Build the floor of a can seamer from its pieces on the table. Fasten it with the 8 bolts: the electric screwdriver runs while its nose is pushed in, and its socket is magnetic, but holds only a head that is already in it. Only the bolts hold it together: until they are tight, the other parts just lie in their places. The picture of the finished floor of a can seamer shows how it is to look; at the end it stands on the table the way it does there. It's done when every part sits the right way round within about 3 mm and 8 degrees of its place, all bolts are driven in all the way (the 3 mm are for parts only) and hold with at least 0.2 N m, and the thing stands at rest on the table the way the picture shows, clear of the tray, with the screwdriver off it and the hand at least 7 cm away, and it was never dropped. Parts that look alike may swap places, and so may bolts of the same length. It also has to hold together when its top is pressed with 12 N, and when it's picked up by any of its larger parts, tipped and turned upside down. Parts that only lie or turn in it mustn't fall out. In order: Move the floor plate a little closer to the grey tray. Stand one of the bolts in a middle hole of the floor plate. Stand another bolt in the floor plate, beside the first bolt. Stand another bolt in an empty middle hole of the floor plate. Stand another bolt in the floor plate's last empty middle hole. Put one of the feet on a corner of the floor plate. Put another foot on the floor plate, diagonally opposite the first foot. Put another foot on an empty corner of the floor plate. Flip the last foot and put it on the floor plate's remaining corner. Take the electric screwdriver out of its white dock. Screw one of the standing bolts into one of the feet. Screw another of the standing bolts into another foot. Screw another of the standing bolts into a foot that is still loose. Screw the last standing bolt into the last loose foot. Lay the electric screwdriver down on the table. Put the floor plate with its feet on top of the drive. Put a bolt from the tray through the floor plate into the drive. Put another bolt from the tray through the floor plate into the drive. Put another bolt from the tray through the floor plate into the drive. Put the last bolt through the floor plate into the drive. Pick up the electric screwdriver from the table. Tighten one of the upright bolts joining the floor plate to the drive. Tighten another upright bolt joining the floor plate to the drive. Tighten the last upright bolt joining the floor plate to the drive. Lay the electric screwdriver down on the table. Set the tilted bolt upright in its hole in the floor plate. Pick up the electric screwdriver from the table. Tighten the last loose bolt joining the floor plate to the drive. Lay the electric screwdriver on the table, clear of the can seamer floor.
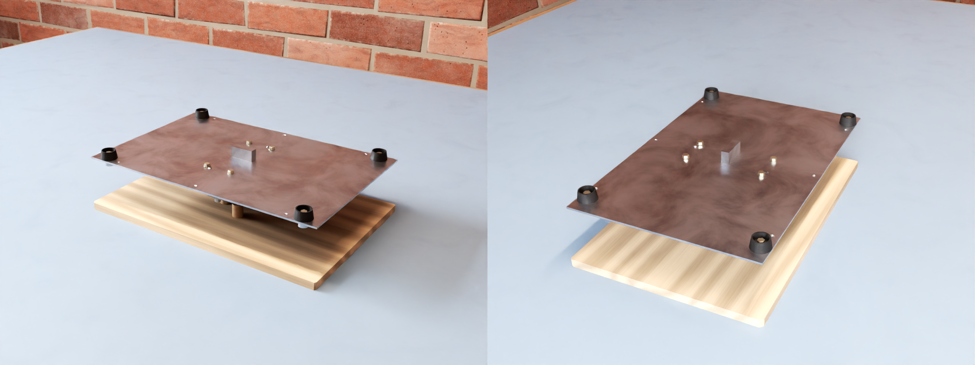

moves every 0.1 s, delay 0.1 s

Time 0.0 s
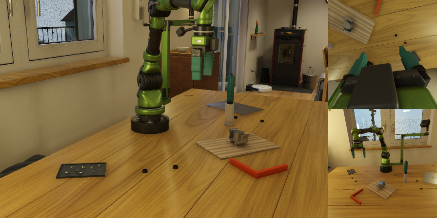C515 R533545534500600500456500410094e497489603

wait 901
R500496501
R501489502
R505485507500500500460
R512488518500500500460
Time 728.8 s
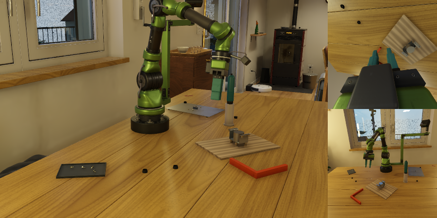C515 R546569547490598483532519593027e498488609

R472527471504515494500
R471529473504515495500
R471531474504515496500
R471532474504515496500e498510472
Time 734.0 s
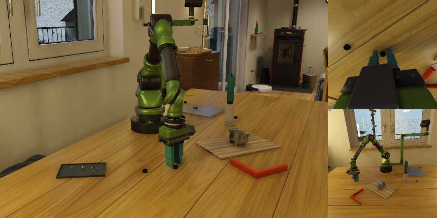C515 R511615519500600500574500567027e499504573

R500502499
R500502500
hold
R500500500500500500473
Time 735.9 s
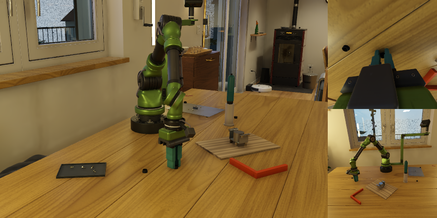C515 R511617518500600500574500567015e507506575

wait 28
R500498501
R501491502
R503482505500499500500
R507476511500497500500
R511473518500494500500
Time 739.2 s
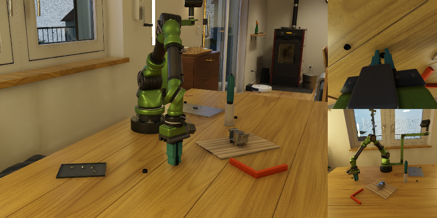C515 R512613520500600500573500568015e507503577

R514472524500490500500
R516473529501486500500
R516475530501483500500
R514477530500482501500
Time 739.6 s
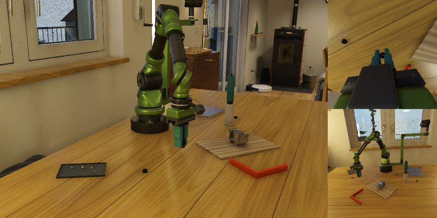C515 R517601530500600500563500578015e504495590

R514477530500482501500
R515477530501482500500
R515478531501482500500
R515480532501482500500
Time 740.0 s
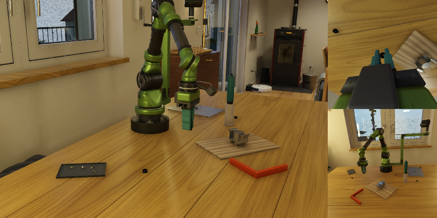C515 R524590543500600499539501592015e499489603

R514481532501482500500
R514482532501482500500
R515483533500482500500
R514485534500482500500
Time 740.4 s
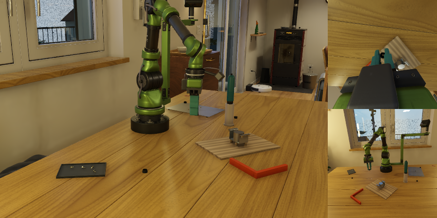C515 R530581557500600500512500599015e492486614

R513486535501483500500
R513486535501483500500
R513488536500482500500
R512490537500482500500
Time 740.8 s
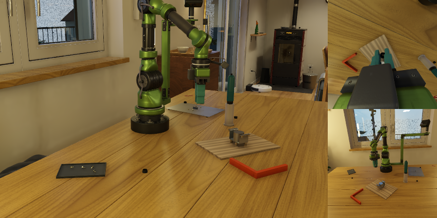C515 R536575573500600500484500599015e485486623

R512492537501482500500
R512496537501482500500
R511500538501482500500
R510504538500483500500
